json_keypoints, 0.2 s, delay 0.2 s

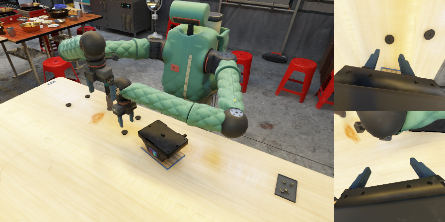R 757 -65 315, 0 0 -100, 0 100 0, 110. L 647 -54 88, 0 0 -100, -97 25 0, 53. Camera 1282 541 797, -70 -40 -60, -50 86 2
{"right": {"points": [756.6, -64.6, 434.7, 756.8, -129.6, 314.7, 756.6, 0.4, 314.7]}, "left": {"points": [647.1, -53.2, 207.5, 611.9, -44.4, 87.5, 682.1, -62.8, 87.6]}}

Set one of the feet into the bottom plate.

{"right": {"points": [757.0, -64.7, 432.9, 756.9, -129.9, 313.0, 756.9, 0.1, 312.9]}, "left": {"points": [644.9, -78.3, 187.6, 609.8, -69.9, 67.5, 680.1, -88.4, 67.6]}}
